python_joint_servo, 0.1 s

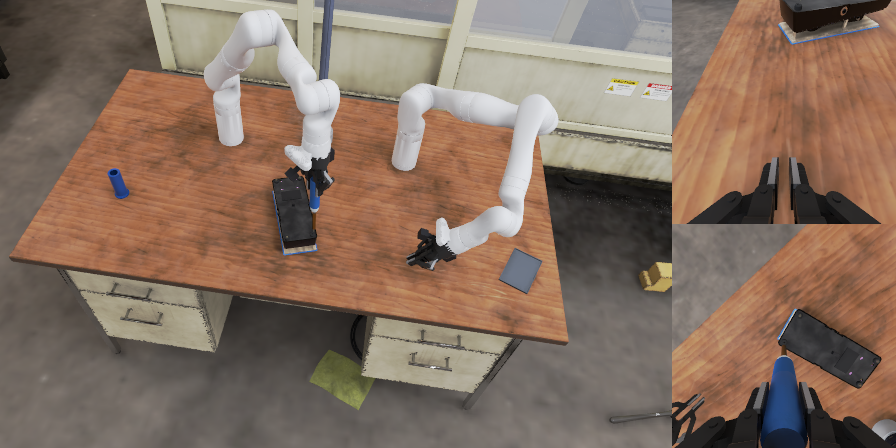R joints 45 41 11 50 -7 90 -77, 505 59 1054, 0 0 -100, -65 -76 0, 30. L joints -54 67 -51 85 9 59 104, 538 383 821, 0 -65 -76, -100 0 0, 10. Camera 1488 198 2151, -62 -4 -79, -14 99 5
right.servo_j([0.792, 0.712, 0.189, 0.866, -0.128, 1.568, -1.350])
right.gripper.move(0.030)
left.servo_j([-0.949, 1.161, -0.894, 1.477, 0.155, 1.022, 1.821])
left.gripper.move(0.010)

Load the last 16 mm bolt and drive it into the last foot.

right.servo_j([0.791, 0.714, 0.190, 0.870, -0.127, 1.563, -1.349])
right.gripper.move(0.000)
